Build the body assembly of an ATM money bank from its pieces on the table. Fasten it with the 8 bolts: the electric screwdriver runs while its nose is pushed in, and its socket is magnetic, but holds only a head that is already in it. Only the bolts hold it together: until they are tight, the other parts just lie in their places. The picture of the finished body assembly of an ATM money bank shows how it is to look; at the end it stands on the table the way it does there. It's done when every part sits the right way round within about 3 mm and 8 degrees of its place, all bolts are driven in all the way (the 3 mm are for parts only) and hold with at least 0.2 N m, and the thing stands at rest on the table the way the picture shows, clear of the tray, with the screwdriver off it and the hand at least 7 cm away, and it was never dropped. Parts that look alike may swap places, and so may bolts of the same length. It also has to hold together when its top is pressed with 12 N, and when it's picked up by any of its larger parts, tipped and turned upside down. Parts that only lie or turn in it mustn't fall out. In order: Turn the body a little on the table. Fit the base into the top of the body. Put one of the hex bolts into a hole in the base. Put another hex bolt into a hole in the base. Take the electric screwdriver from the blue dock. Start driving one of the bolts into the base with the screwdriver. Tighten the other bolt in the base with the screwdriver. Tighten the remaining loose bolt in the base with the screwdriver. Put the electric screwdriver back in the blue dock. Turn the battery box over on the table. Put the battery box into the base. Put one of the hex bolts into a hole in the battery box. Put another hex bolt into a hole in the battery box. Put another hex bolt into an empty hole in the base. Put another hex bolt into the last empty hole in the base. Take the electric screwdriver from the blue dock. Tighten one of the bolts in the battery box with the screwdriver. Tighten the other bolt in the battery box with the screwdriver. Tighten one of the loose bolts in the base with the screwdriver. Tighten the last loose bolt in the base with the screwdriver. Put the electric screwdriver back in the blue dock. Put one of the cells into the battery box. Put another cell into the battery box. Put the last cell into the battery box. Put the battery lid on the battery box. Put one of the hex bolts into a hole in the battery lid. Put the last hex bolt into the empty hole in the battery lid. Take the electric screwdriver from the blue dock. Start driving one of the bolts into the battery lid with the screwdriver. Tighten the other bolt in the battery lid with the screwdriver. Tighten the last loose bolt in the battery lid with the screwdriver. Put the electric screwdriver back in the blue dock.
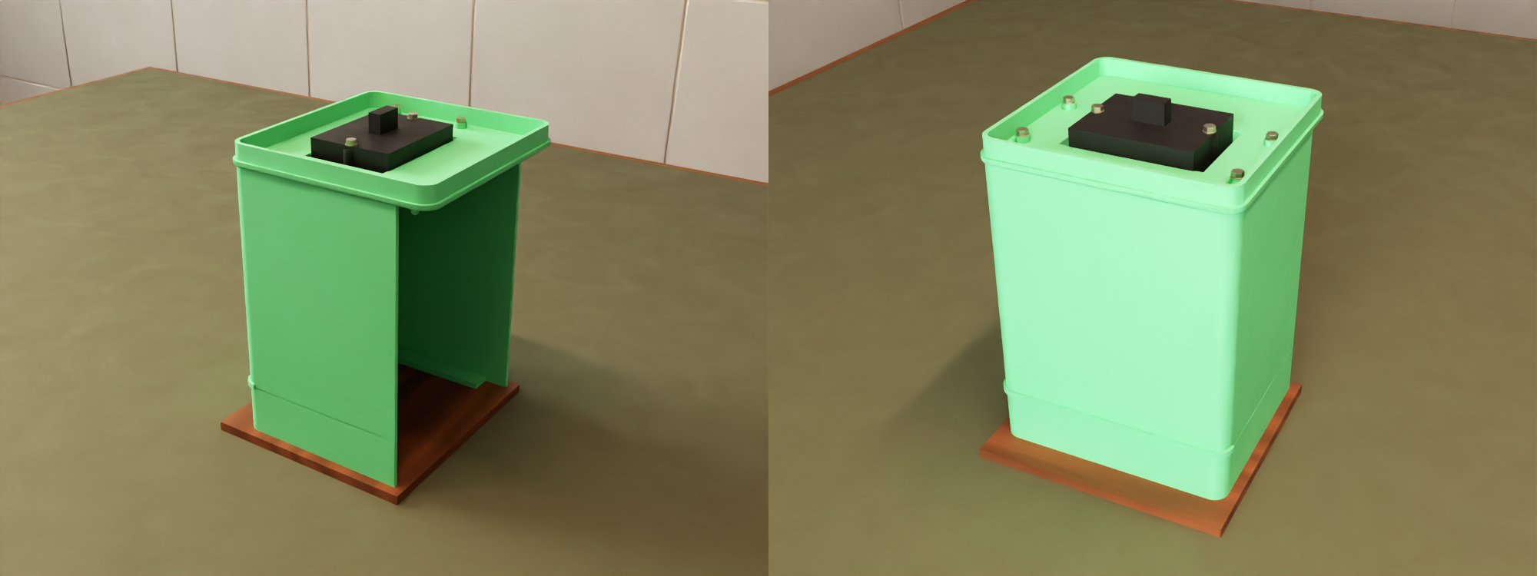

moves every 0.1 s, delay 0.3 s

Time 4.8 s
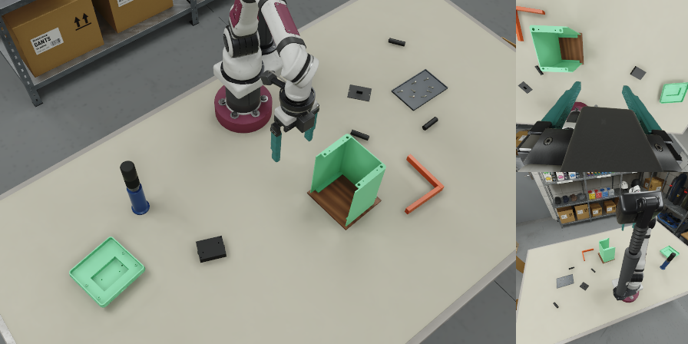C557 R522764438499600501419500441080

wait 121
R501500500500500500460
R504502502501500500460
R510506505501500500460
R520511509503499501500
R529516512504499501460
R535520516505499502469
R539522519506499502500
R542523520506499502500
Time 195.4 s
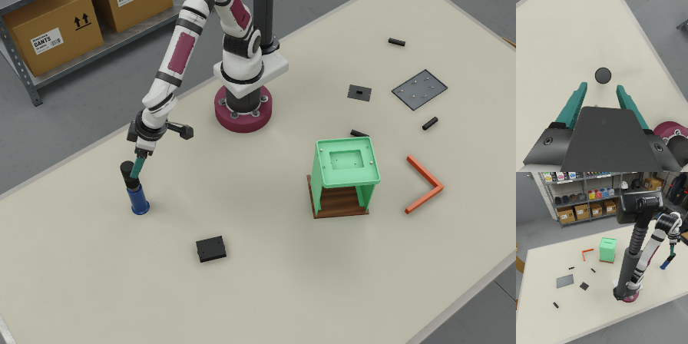C557 R431793448466594501506501600056

R521512493500504482500
R529517490498505475500
R535521487496507470500
R538521484494510469500
R539521482492513470500
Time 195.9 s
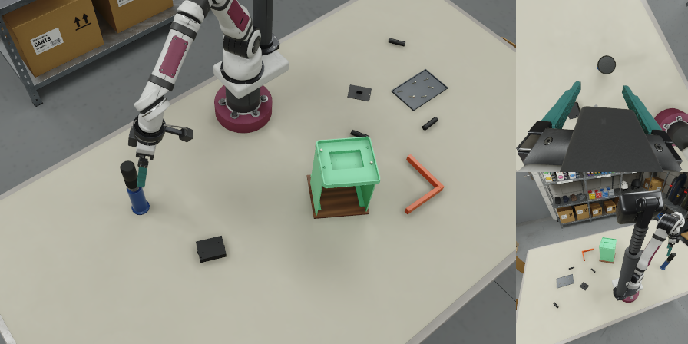C557 R439798445489599502511499599080

R539521481489516472500
R538522480487520476500
R535523480487523479500
R530521481487524481500
R526519483488523483500
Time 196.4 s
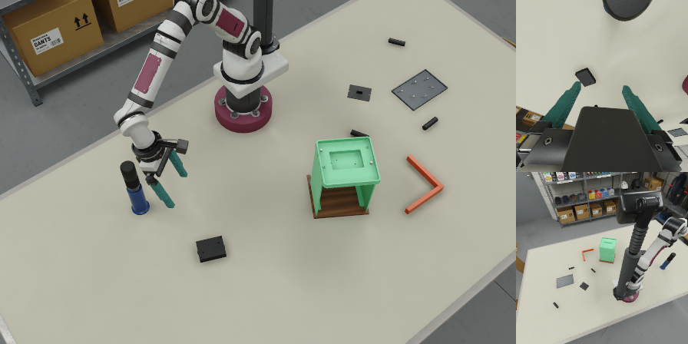C557 R457808437533593486533503594080

R522518485489522485500
R518518486491522487500
R512518488492522489500
R508520490494522491500
R502522492497524494500
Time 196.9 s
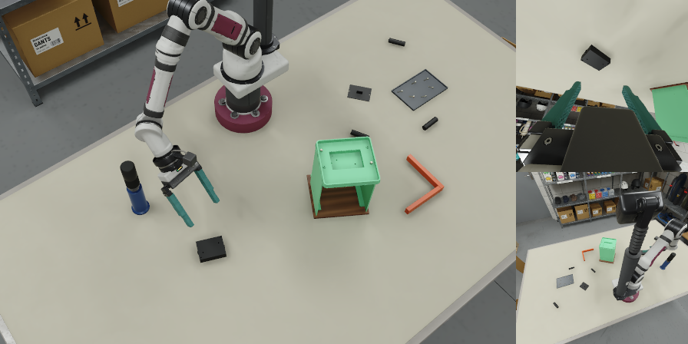C557 R473820427546573449572504570080

R498525495500525497500
R495528497504524500500
R495528499506520502500
R497524501505512501500
R499518501503505501500
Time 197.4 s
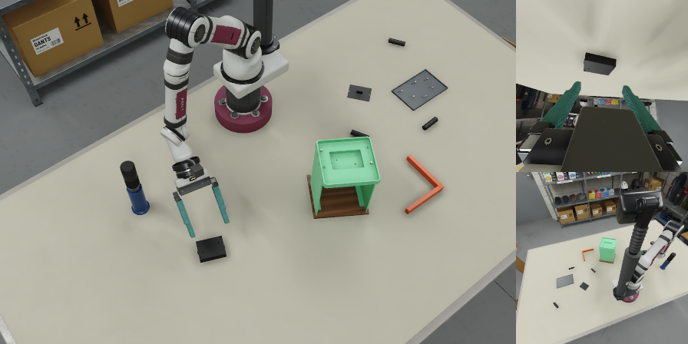C557 R474832422526567430594499534080

R499510501
R500504501
hold
hold
hold
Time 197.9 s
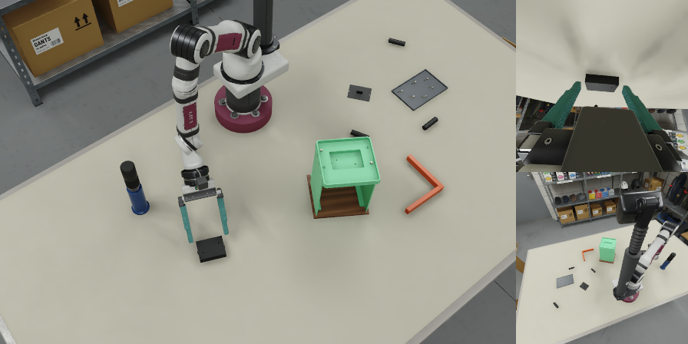C557 R473840423517570431597499524080

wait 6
R500501499
R501505497499500500500
R501509495
R502511493499500500500
R502509494499500499500
hold
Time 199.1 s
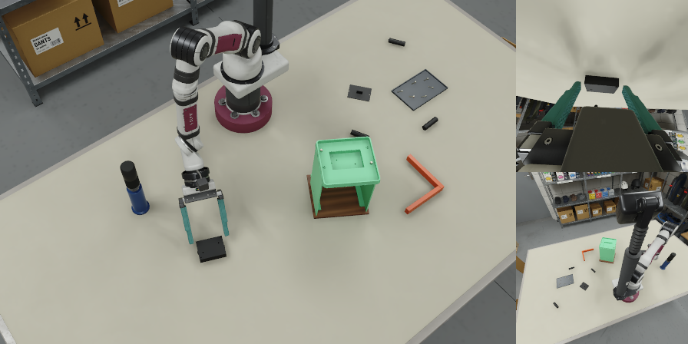C557 R473842421517570431597499524080

R499501499
hold
R500500500500500500460
R500500500500500500460
R500500500500500500460
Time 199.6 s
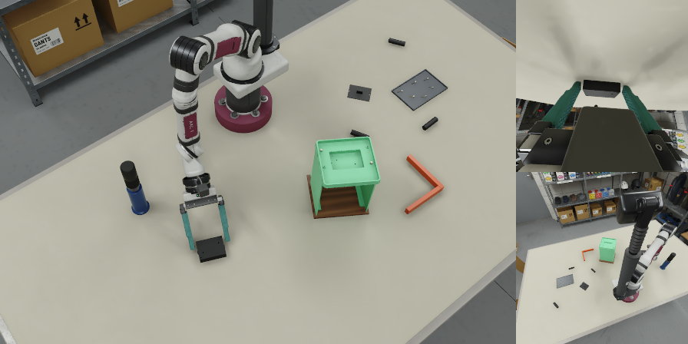C557 R474844420518569430597499524080

R500500500500500500490
R500500500500500500490
R500500500500500500490
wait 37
R500495500
R501487500
R501474495496496503500
R500462489492490506500
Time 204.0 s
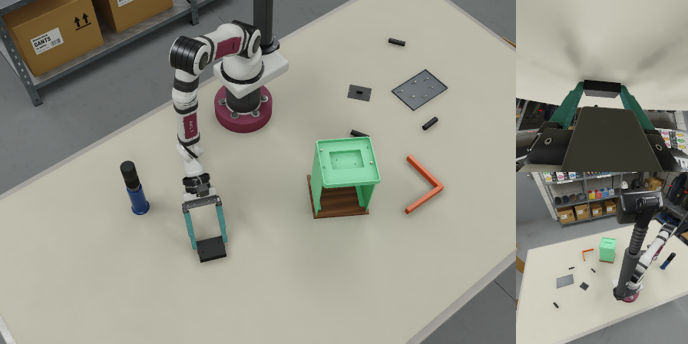C557 R474844420518569430597499524067

R500454482487484509500
R500450476484480512500
R501449474483478514500
R501450475483477516500
R502456478483478517500
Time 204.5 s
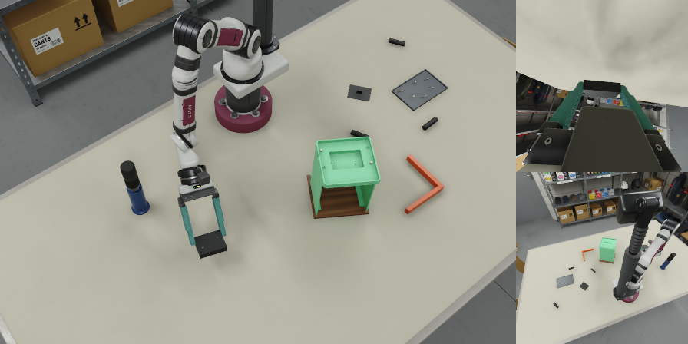C557 R474824413524560424589516542067

R501463481484479518500
R500469483484479519500
R499473485484479519500
R499478488484480519500
R499481490484480519500
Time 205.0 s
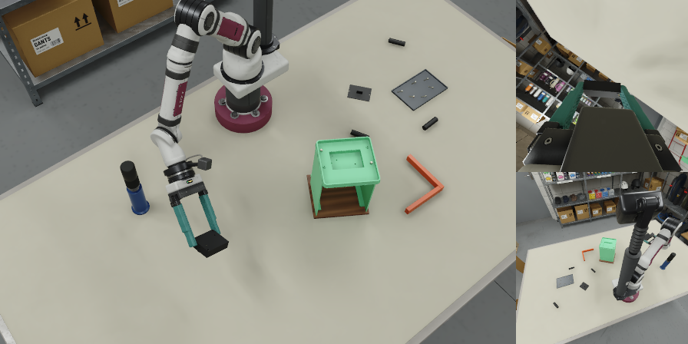C557 R474803402538548421556556561067

R498484492484480518500
R498487494485480518500
R498491495484480519500
R498493496484480519500
R498495498484480518500
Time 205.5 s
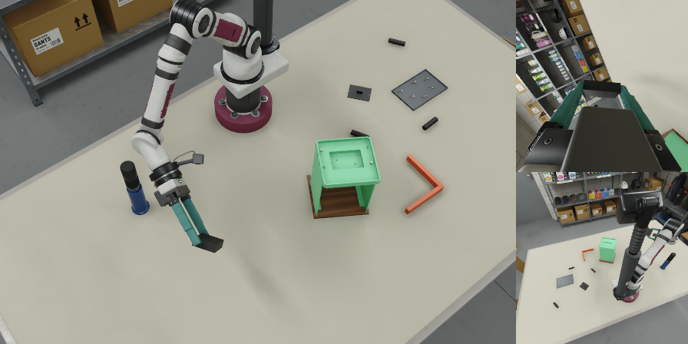C557 R473793397552542426508584554067

R497496498484480518500
R497499499484480518500
R496500499484480518500
R496502500483480517500
R495504501483479517500
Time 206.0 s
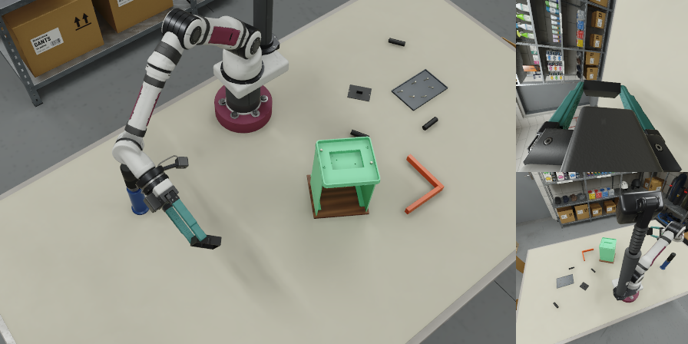C557 R471791395564542435463590522067

R494507501483479516500
R493508501483479517500
R493511503483479517500
R492514504483479517500
R490517504484480517500
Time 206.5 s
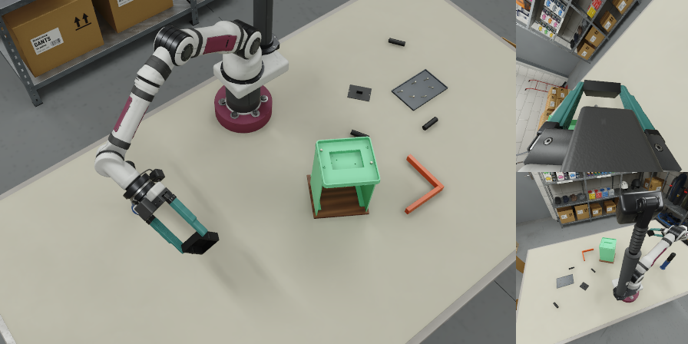C557 R468793395573546449437574476067

R489521505484480517500
R487528507484479518500
R484535509485479518500
R481542511486478518500
R480548512486477517500
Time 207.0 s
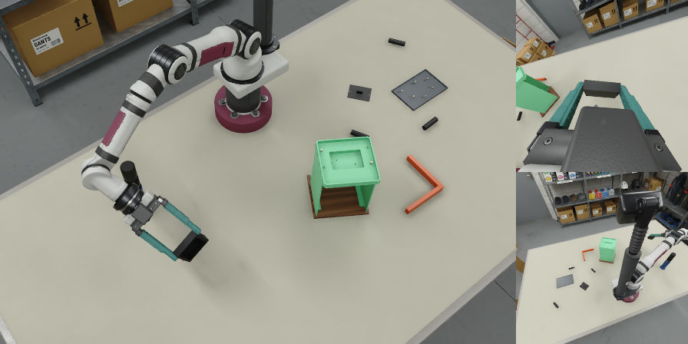C557 R463803398574556463437539433067

R480550511487478516500
R481548510489480514500
R486539507493486509500
R493530503497493505500
R497520501
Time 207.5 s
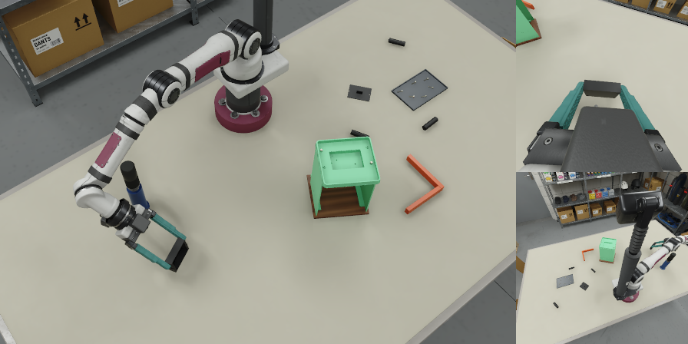C557 R453827404568569477464505407067

R499511500
R500504500
hold
hold
hold
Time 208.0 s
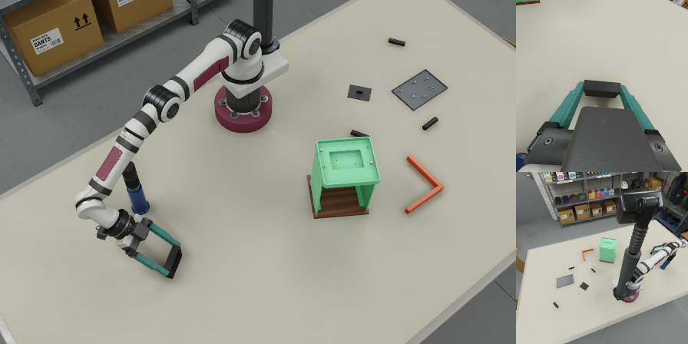C557 R451836405567572479470501405067

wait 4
R501501499500500500514
hold
hold
R500500500
hold
hold
hold
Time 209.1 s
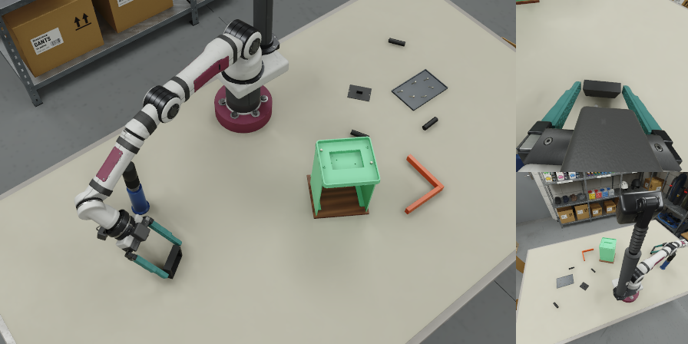C557 R452836405567572479470501405080

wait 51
R499499500
R497494501
R495487502
R497479504503498502500
R502476508507497505500
R509479514515495511500
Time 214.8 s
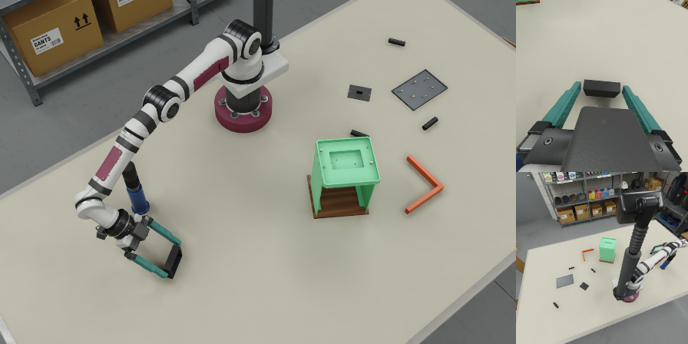C557 R451835405567572479470501405080

R513484518522494517500
R511489516523494523500
R508493513521495526500
R503495510520495528500
R500497507518496529500
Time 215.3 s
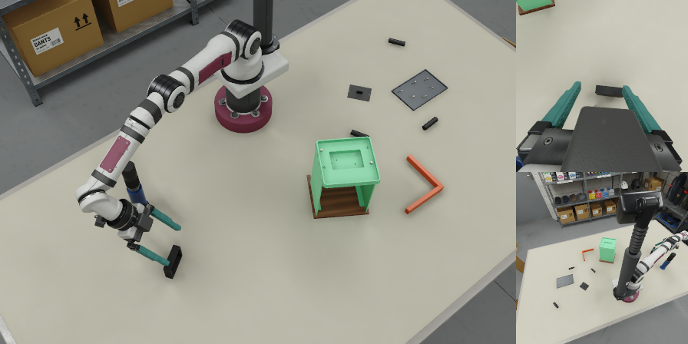C557 R454824411552585502474518405080

R498499504513496531500
R497501502509495532500
R496501499506494533500
R497502494503494533500
R498504488500494534500
